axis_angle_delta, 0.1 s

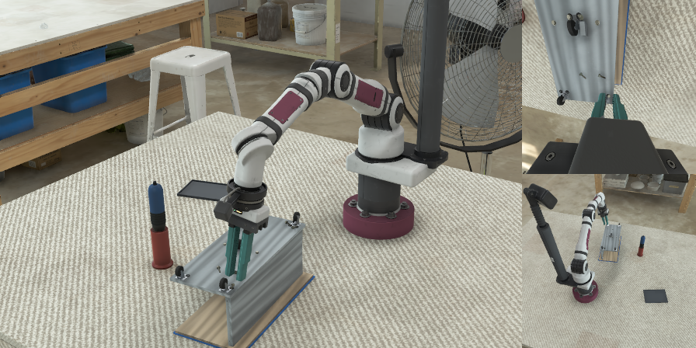R 566 29 157, 11 -12 -99, -8 99 -12, 13. Camera 1475 824 887, -71 -57 -41, -61 79 -3

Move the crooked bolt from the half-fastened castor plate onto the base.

position: 0.0 0.0 -0.6
